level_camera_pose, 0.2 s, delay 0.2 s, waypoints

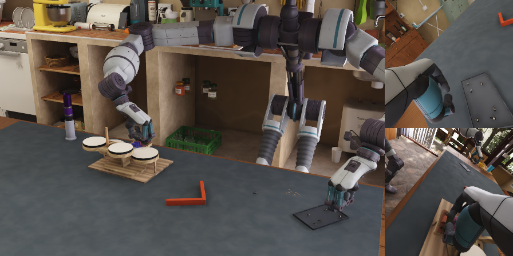R -205 713 1656, 0 100 0, 84 0 -54, 3, tips 24 42 133, 27 74 134, 9 55 83. L 444 716 1159, 0 100 0, 78 0 63, 0, tips 24 -44 134, 27 -72 136, 9 -54 93. Base. Camera 1547, 0 37 93, 100 0 0
R449678664500600500584500446003t500500500i500500500m500500500 L611679540500600500578500563000t500500500i500500500m500500500 B500500500

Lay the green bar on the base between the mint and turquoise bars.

R449679664500600500585500447006t500497500i500503500m500500505 L611679540500600500579501562000m500500499 B501500500
